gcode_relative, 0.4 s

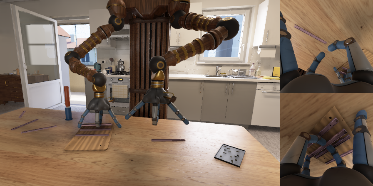R 540 -194 19, 2 -3 -100, 96 29 1, 8, tips 0 -14 162, 124 0 174, 0 14 163, -115 0 177. L 630 159 109, 0 0 -100, 100 2 0, 20, tips 0 20 163, 146 0 158, 0 -20 163, -146 0 158. Base. Camera 1362 241 408, -96 -21 -20, -22 98 1

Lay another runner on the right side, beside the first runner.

T1 G91 G1 X0.0 Y-0.6 Z-1.8 A-0.5 B-0.1 C-1.0 S0.0
T1 M100 (thumb) 0.0 -1.2 1.3
T1 M100 (middle) 0.4 3.0 2.0
T2 G91 G1 X0.1 Y2.6 Z-0.8 A0.0 B0.0 C0.0 S19.6
